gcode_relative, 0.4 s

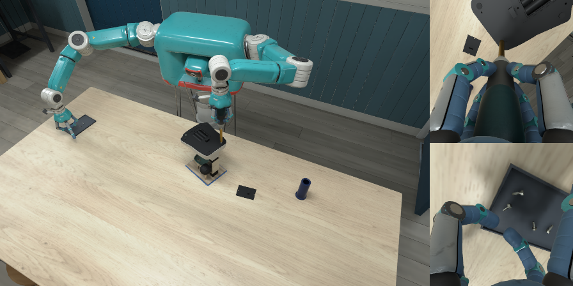R 415 -627 33, 0 0 -100, -79 61 0, 12, tips 0 -13 111, 94 0 111, 0 13 111, -92 0 112. L 444 210 347, 0 1 -100, -34 -94 -1, 22, tips 0 17 123, 16 0 123, 0 -19 122, -18 0 122. Base. Camera 1212 430 1079, -64 -21 -74, -29 96 -1

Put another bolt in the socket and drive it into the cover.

T1 G91 G1 X0.0 Y0.0 Z0.0 A0.0 B0.0 C0.0 S12.4
T2 G91 G1 X-0.6 Y0.4 Z-3.8 A0.0 B0.0 C0.0 S7.6
T2 M100 (middle) 0.0 0.0 1.0
